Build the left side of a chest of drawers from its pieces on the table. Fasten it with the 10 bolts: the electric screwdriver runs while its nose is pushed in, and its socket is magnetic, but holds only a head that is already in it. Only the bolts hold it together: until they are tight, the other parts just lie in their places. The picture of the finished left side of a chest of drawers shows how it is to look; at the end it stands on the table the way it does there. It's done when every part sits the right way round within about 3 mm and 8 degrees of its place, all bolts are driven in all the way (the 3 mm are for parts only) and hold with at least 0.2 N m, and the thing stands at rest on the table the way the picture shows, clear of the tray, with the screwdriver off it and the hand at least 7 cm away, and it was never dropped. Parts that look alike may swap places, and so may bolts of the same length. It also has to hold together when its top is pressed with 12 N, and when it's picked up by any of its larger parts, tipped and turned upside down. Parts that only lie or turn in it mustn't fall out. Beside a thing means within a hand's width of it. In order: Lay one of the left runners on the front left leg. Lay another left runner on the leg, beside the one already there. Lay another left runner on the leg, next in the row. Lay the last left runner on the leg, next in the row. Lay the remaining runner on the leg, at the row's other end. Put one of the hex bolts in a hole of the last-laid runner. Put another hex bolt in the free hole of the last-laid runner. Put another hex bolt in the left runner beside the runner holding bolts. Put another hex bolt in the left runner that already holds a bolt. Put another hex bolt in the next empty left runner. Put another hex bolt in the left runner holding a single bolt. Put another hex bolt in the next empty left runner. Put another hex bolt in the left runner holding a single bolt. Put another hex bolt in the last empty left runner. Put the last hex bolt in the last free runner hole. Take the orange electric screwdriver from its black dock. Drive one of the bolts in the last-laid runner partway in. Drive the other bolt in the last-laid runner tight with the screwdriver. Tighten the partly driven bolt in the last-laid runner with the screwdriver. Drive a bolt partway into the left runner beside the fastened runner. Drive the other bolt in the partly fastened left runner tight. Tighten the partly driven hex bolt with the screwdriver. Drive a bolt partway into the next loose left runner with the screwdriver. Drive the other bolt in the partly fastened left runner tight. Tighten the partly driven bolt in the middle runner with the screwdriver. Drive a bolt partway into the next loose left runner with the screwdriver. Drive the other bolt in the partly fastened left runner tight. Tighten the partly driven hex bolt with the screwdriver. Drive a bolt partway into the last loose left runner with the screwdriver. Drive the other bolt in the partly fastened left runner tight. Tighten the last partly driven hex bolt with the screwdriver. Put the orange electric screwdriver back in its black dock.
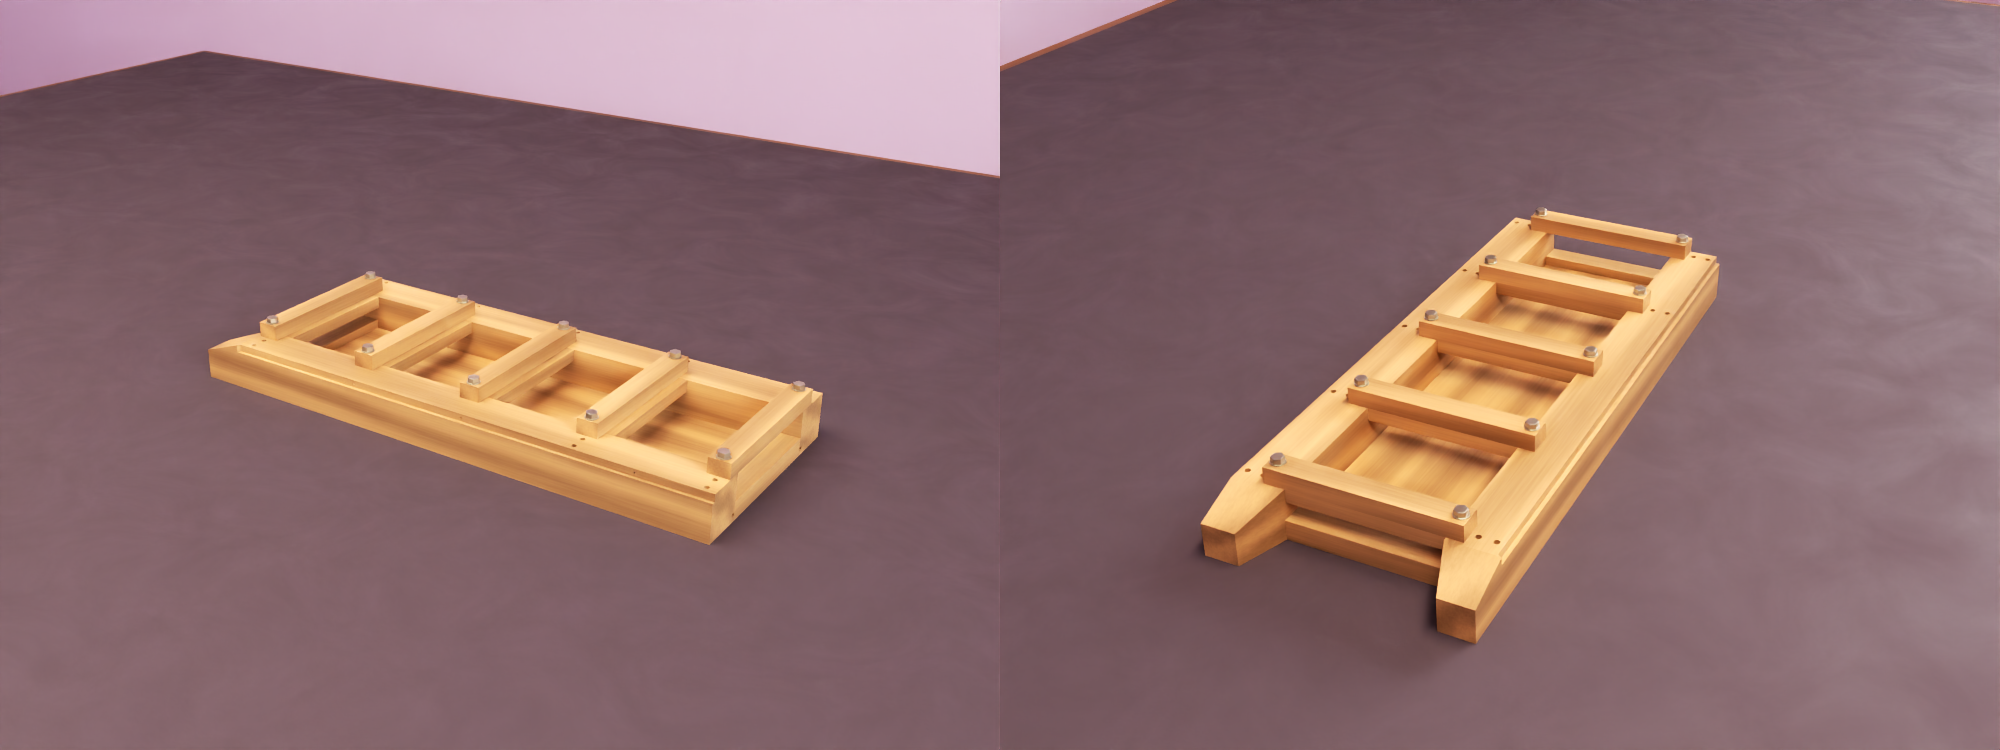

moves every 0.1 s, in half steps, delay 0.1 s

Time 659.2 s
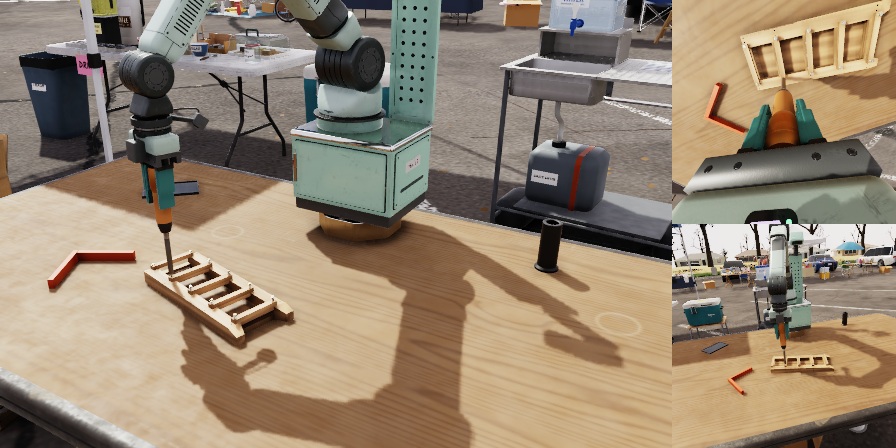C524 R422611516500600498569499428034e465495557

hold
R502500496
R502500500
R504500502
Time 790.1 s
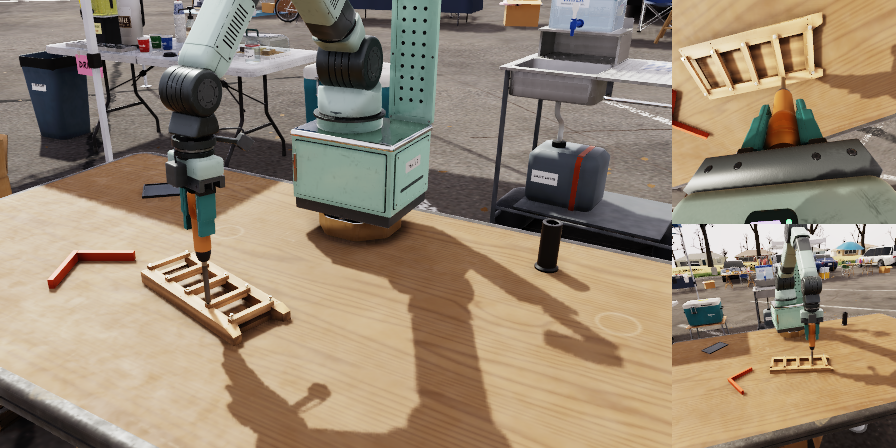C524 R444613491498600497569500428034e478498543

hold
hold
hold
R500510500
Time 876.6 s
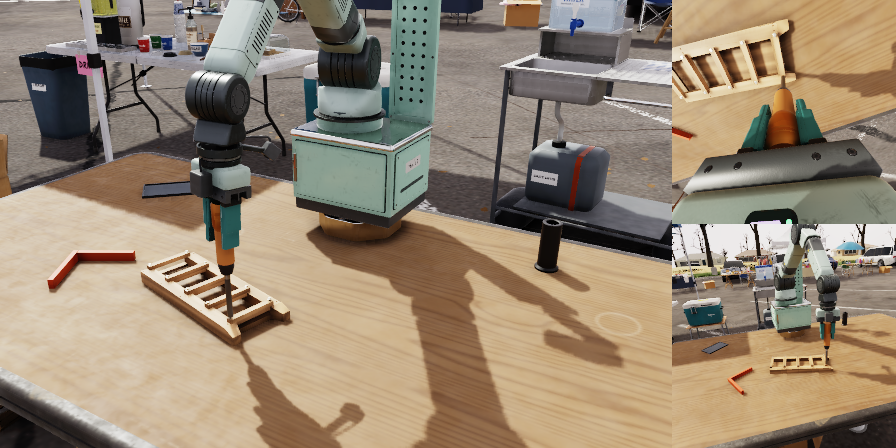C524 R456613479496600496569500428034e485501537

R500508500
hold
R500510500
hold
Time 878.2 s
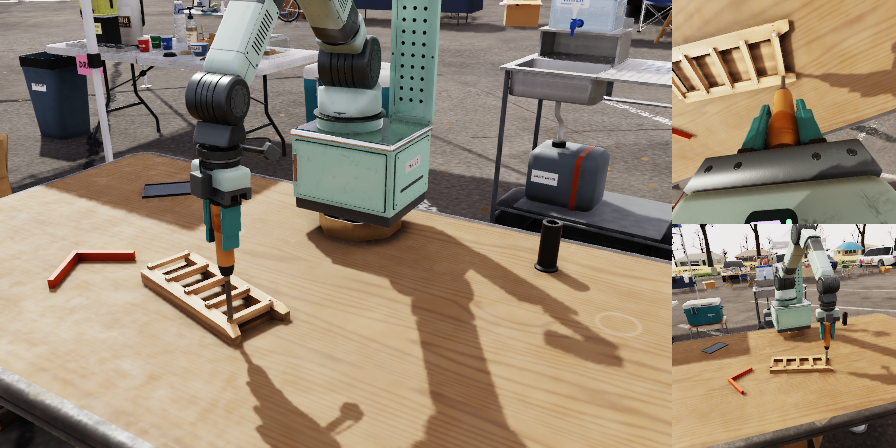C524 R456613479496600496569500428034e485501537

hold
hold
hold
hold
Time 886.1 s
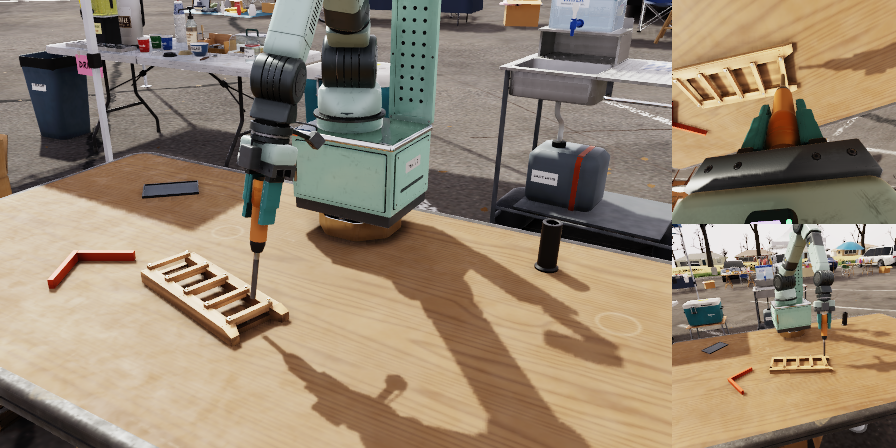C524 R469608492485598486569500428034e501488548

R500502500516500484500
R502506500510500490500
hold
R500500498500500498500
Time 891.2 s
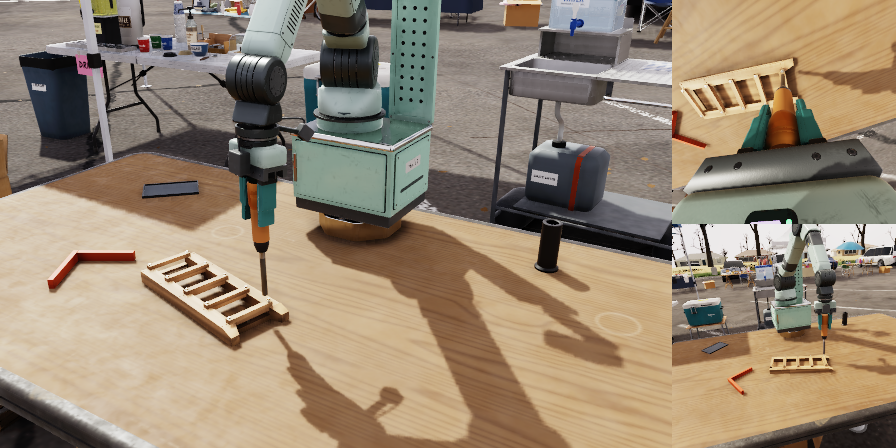C524 R469609492496600496569499428034e495491545

R496498498
hold
R500498498
hold
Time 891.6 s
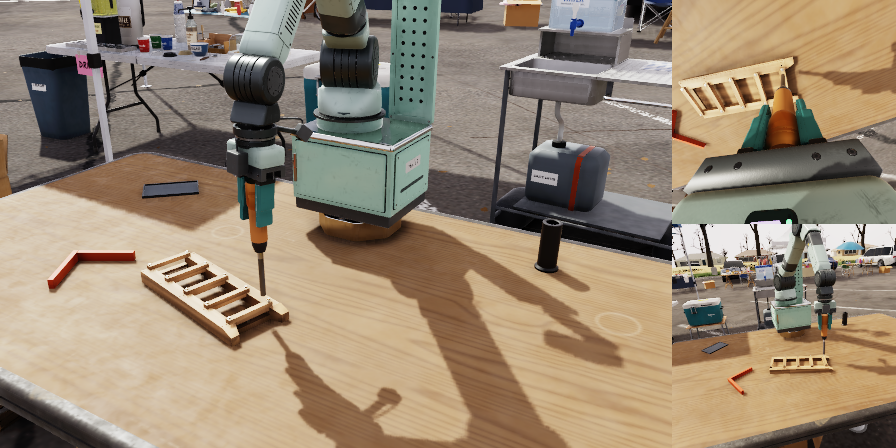C524 R468609491496600496569499428034e495491545

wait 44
R504504504
R508508508
R510508510
R508504508
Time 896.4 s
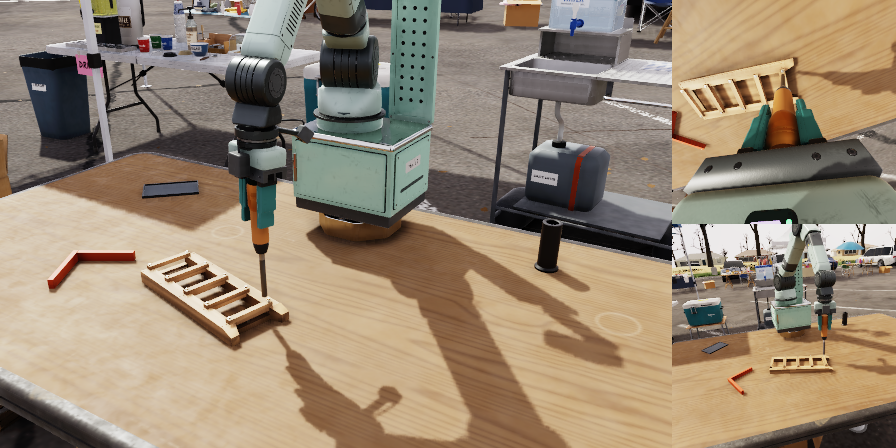C524 R469610492496600496569500428034e495491545

hold
hold
R500500500
hold
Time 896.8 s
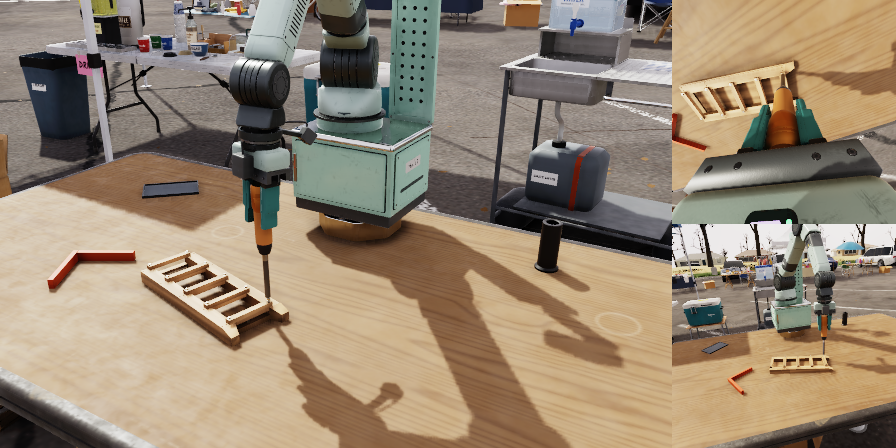C524 R470611493496600496569499428034e496491545

hold
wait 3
R500502500
R500506500
R500510500
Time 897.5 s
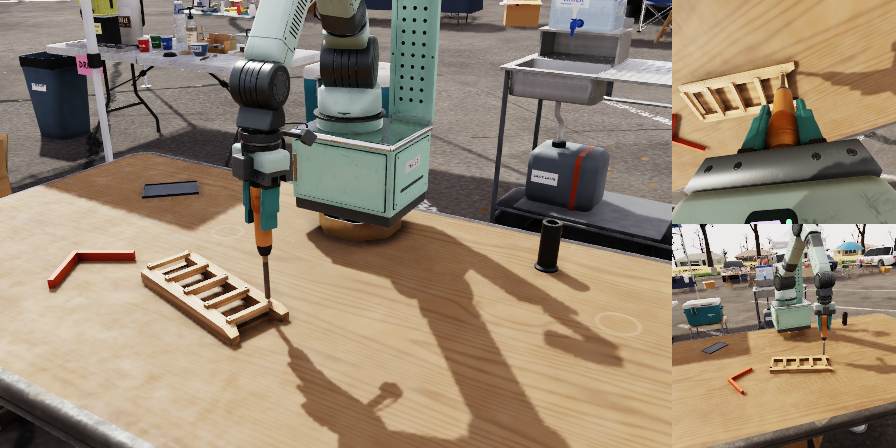C524 R470611493496600496569500428034e496491545

R500512500
hold
hold
hold
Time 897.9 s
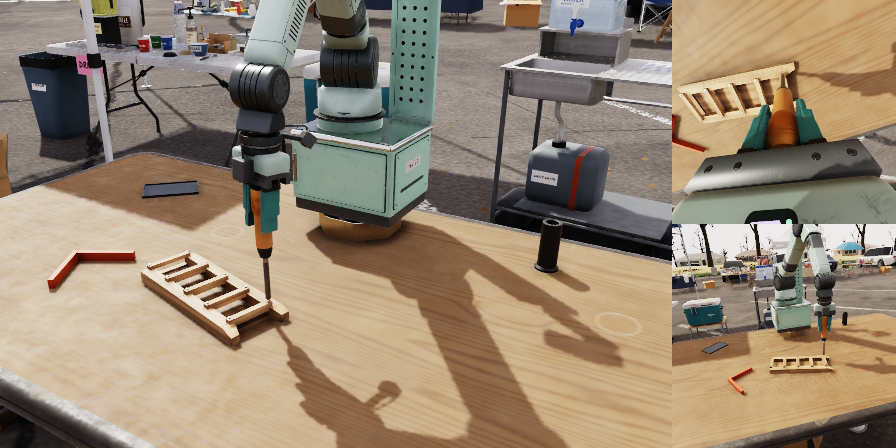C524 R470612493497600496569499428034e495492544

R500508500
hold
R500508500
hold
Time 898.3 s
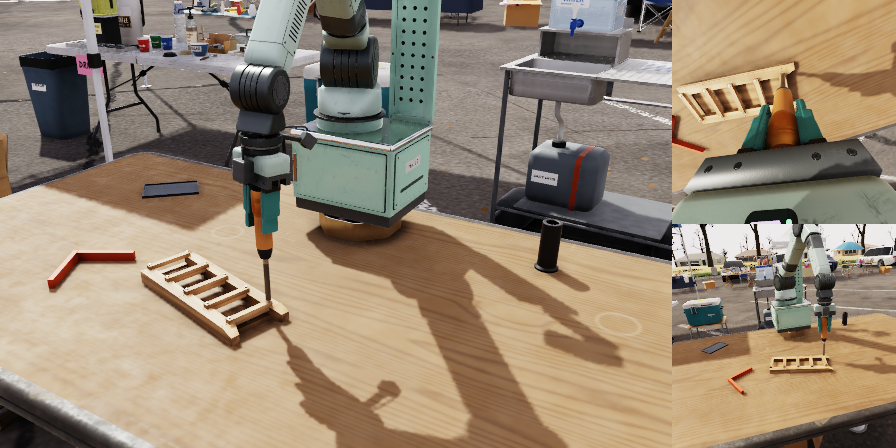C524 R470613493496600496569500428034e495492544

R500508500
R500510500
hold
hold
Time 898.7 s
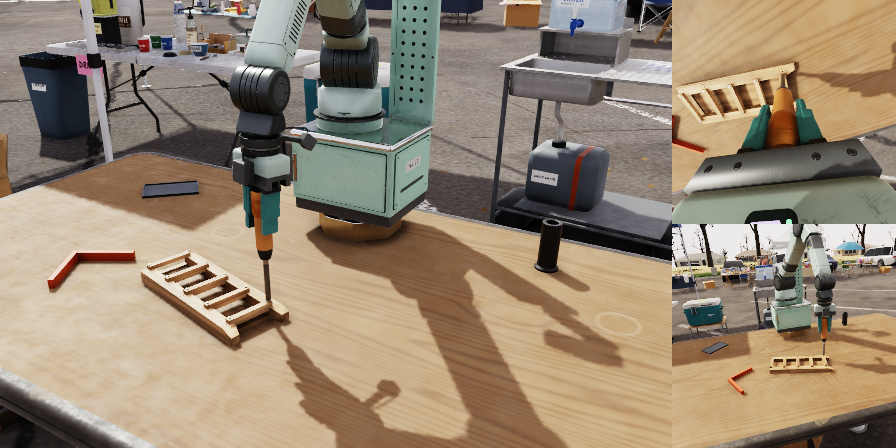C524 R470613493496600496569500428034e495492543

hold
hold
R500510500
hold
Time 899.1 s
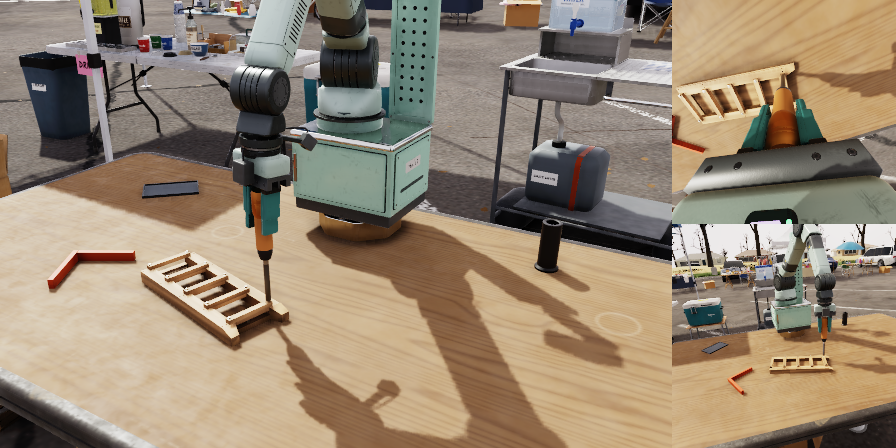C524 R470613493496600496569500428034e495492543

hold
hold
hold
hold
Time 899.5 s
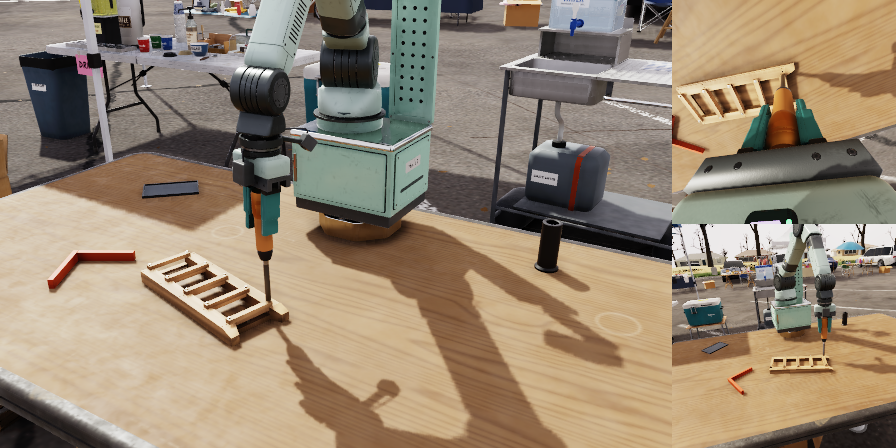C524 R470613493496600496569500428034e495493543

hold
hold
hold
Re490502500
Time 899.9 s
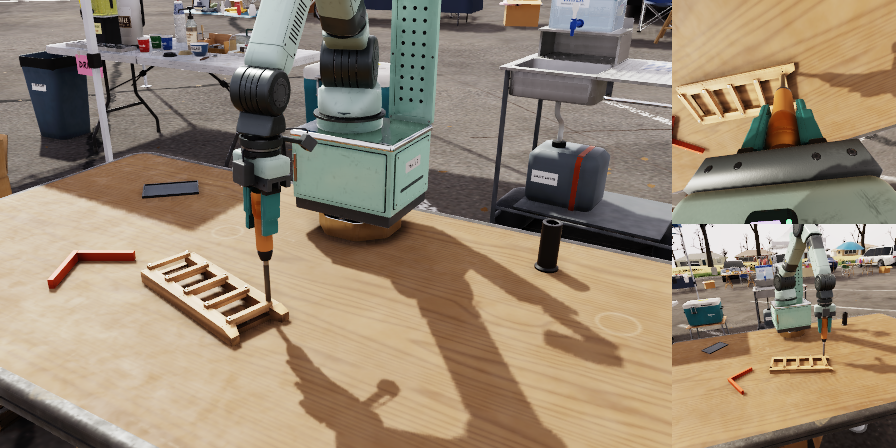C524 R470613493496600496569500428034e495493543

hold
R498508502
hold
hold
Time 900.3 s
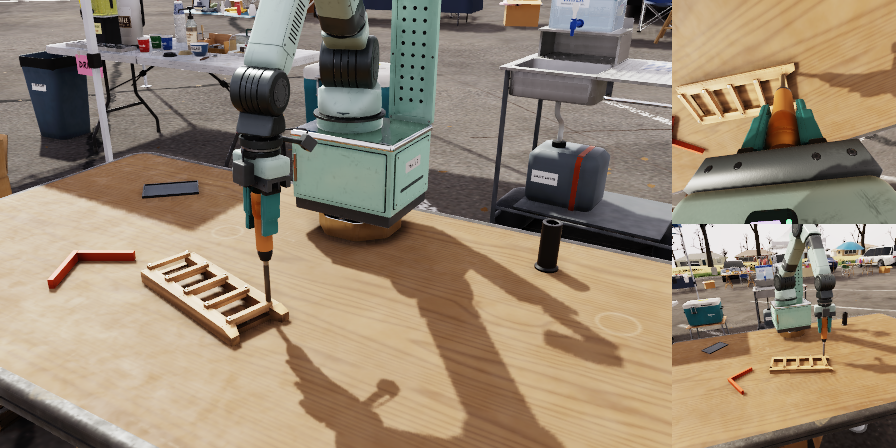C524 R470614493497600496569499428034e494493543

R500510500
hold
hold
hold
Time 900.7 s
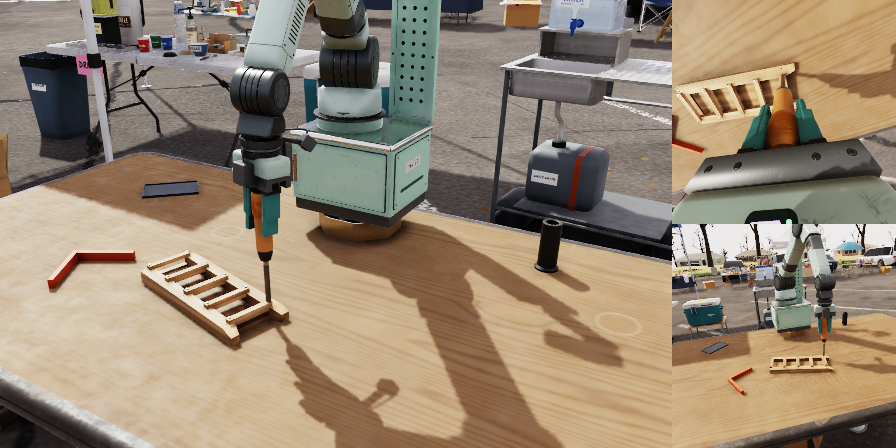C524 R470614493496600496570500428034e494493543

hold
hold
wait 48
Re480502502
Re468502506
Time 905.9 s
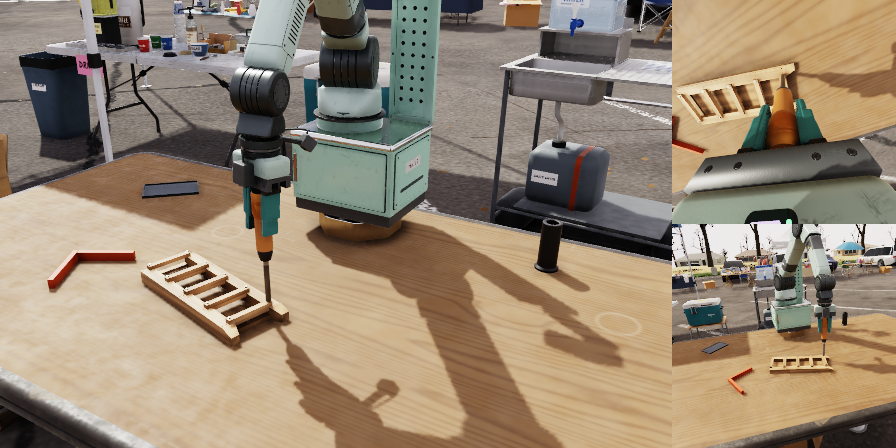C524 R470614493496600496569500428034e494493543

Re466504508
R502506502498500504500e482500506
R512500506494500512500
R524498508490500520500
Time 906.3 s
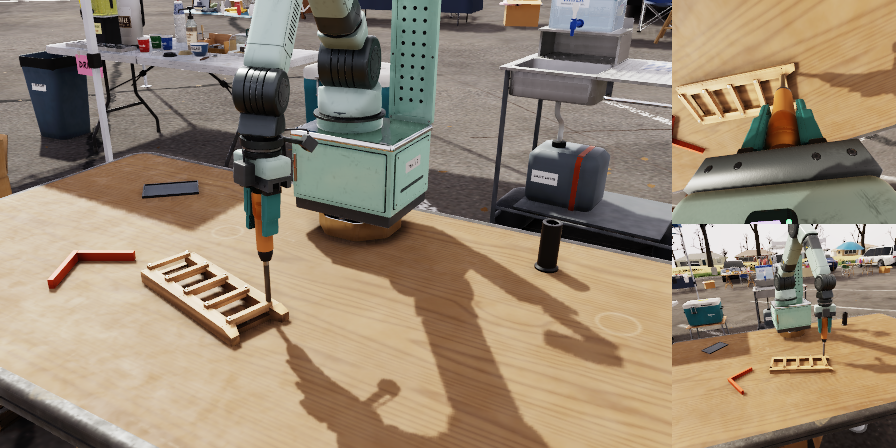C524 R471614493495600496569500428034e489492545

R534500512490500528500
R540506513490500532500e616496494
R542510513490500532500
R542514515490502530500e636524492
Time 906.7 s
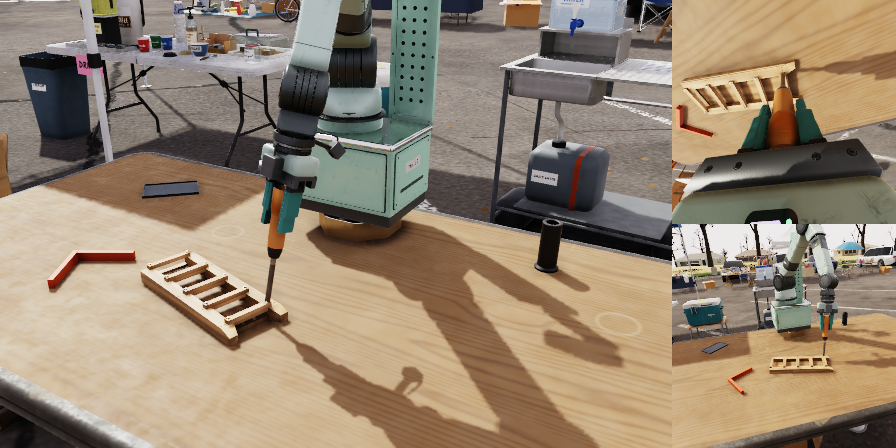C524 R477613495475596488568509428034e508489546

R542518517490502528500
R536516514492500522500
R526506510496500512500
R516494506
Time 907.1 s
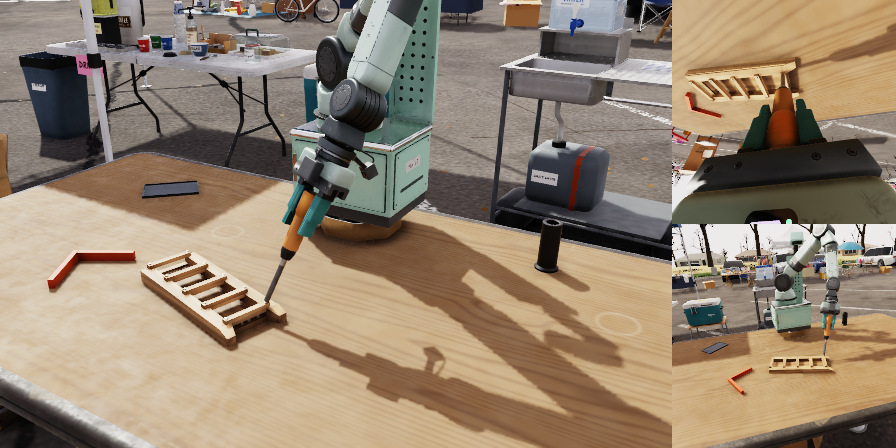C524 R485616498453586480565518426034e541497545

R508480504502500496500
R514468504504498492500
R540466513504496490500
R570470521506494492500
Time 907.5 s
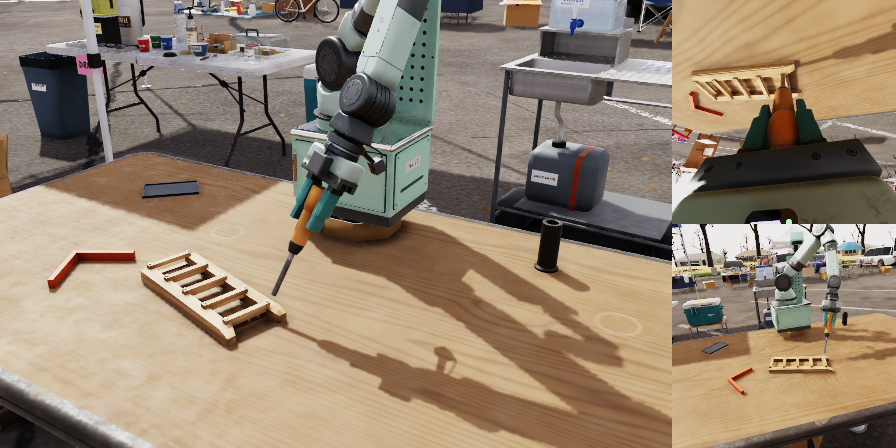C524 R488612499455587481566518427034e539493549

R586472525508492492500
R590474529508490492500
R592474529506490492500
R588476529506490492500
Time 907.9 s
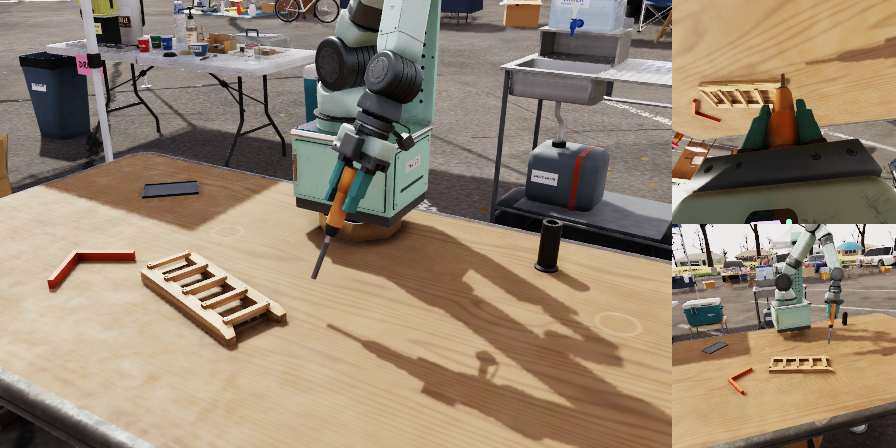C524 R505606504462591483571517432034e537485560

R588476529506490490500
R586476531508490490500e480480532
R586476533508490492500e476482526
R588478533506490492500e476484520
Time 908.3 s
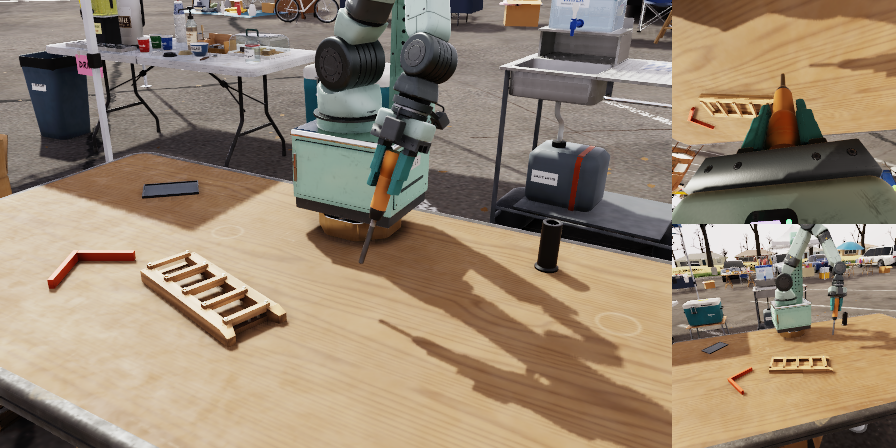C524 R524601511469594485577515438034e535480568

R590478533504490490500
R586476531506490490500e484490512
R586476529506490490500e482494506
R582478529504490490500
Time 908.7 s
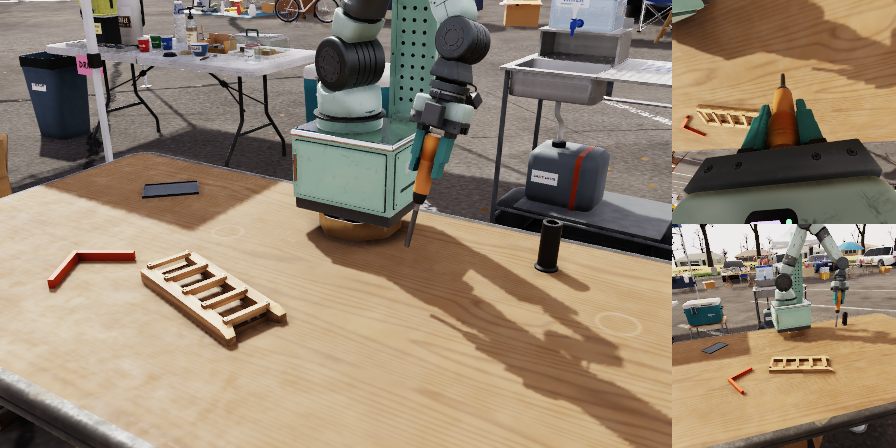C524 R543596518477596487582512445034e531478573

R586478529504488490500e494498502
R584480529506490492500
R586478527506490490500
R592478527504490490500e506504494
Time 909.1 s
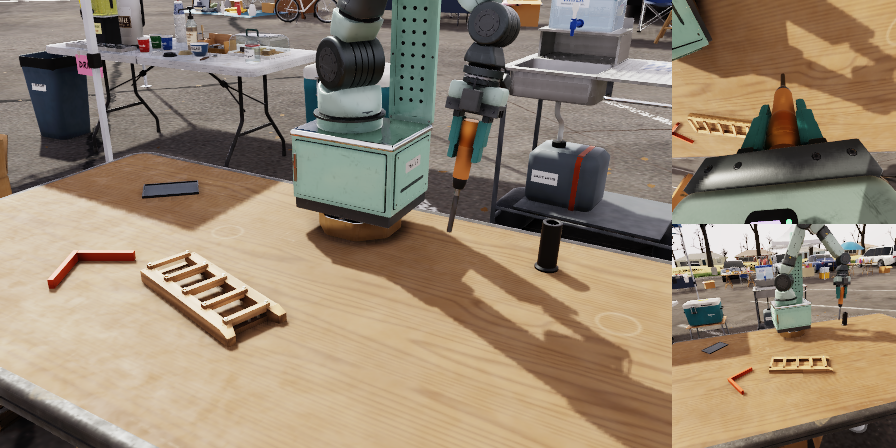C524 R561591524484598489587509451034e530477573

R590478527504490490500
R586482527504490490500
R586486525504490490500e520510486
R588490527502490492500
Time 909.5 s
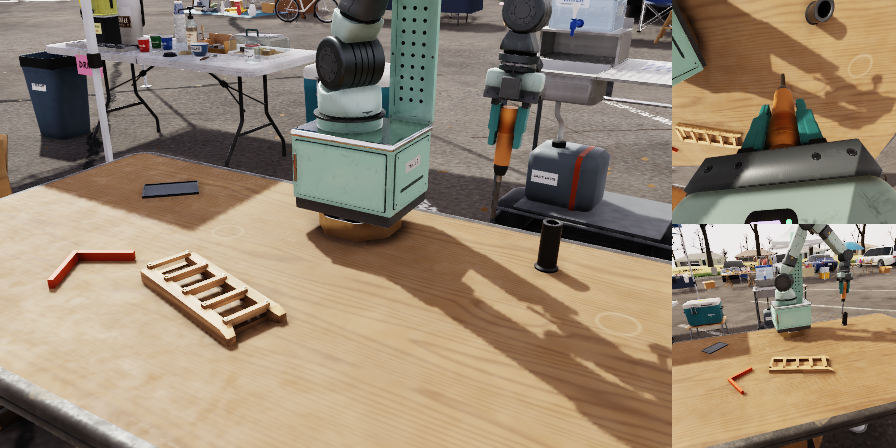C524 R581587530492599491591504459034e532478572

R584492529502494494500e526516478
R580494533502496496500e526520474
R572498531
R560500527500498498500e528518484
